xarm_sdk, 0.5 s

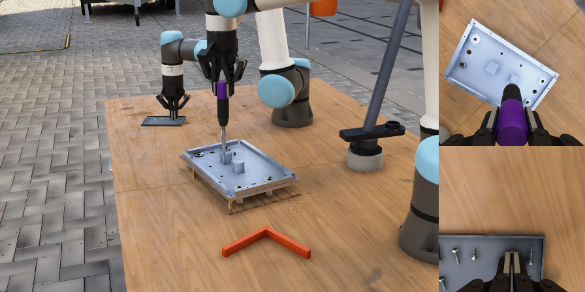R 464 -570 788, 3 -2 -100, -94 34 -4, 2. L 404 -32 1025, 0 0 -100, 71 -71 1, 31. Camera 708 1235 1393, -21 -90 -38, -97 24 -4
right.set_servo_cartesian([464.1, -569.8, 788.2, -177.8, -0.4, -110.1])
right.set_gripper_position(15)
left.set_servo_cartesian([404.0, -31.6, 1024.7, 179.7, 0.0, 44.9])
left.set_gripper_position(310)

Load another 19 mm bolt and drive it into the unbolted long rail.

right.set_servo_cartesian([463.9, -570.0, 787.5, -177.8, -0.4, -110.1])
right.set_gripper_position(1)
left.set_servo_cartesian([403.2, -32.2, 1020.2, 179.7, 0.0, 44.9])
left.set_gripper_position(0)
